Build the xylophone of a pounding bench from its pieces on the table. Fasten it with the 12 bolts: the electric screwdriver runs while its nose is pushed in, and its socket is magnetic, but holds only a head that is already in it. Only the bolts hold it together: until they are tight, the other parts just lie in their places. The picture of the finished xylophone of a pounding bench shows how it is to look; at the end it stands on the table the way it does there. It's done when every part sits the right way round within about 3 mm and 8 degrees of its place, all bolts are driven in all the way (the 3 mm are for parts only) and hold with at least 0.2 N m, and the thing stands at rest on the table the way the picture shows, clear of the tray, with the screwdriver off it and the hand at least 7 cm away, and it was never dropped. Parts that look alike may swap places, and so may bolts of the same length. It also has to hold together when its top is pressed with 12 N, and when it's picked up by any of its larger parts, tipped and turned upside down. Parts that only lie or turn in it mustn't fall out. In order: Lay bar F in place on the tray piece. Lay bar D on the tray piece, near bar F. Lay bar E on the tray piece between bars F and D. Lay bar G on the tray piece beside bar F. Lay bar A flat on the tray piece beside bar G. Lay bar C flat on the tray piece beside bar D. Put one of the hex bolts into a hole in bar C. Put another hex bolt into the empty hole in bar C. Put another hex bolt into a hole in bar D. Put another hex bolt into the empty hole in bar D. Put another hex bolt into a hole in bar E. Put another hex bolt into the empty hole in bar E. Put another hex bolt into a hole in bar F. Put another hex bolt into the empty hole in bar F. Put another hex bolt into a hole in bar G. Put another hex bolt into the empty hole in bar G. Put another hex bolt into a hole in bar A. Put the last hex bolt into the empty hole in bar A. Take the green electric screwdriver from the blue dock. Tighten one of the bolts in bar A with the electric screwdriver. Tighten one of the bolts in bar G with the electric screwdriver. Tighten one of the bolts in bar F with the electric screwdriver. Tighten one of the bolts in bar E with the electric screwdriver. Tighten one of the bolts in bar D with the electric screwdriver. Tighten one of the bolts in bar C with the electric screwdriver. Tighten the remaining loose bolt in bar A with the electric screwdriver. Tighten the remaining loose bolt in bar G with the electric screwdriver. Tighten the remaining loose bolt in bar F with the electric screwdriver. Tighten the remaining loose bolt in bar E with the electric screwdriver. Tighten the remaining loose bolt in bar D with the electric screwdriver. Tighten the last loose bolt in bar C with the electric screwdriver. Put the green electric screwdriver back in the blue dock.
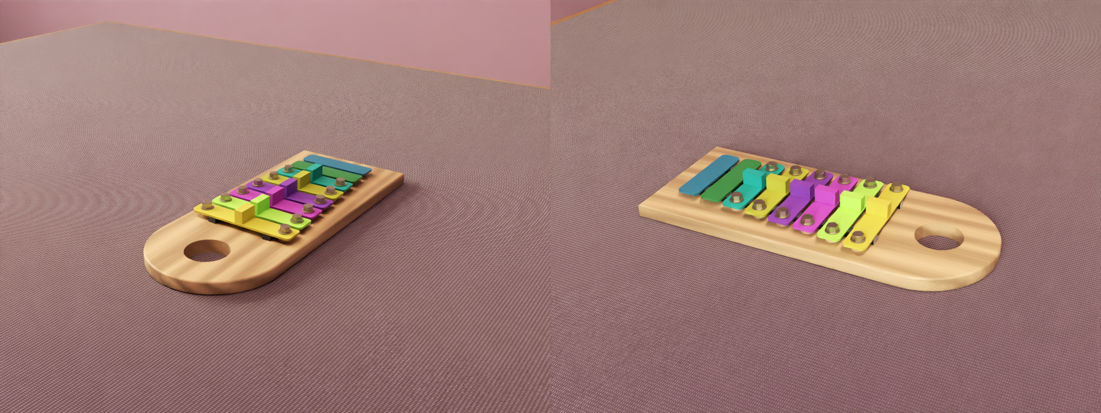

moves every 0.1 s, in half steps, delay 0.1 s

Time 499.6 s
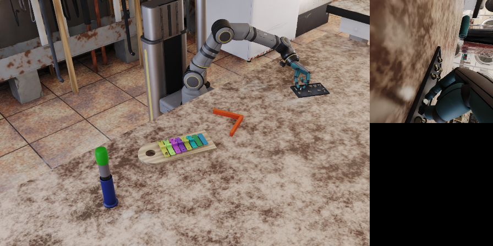C535 R625739654483567428597498475005t512527604i513552605m506537563e535679675

R499498497494500475500
R500500500496500484500
hold
hold
R499500497
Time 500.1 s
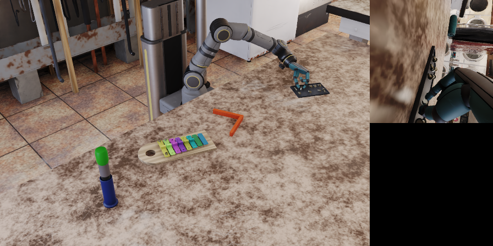C535 R625739654490566426596487475005t512527604i513552605m506537563e533678676

Rt501502500i500497500
Rt501504500i501495500
Rt501504500i501495500
Rt501500500i500497500
Rt501501500i500498499m500500499
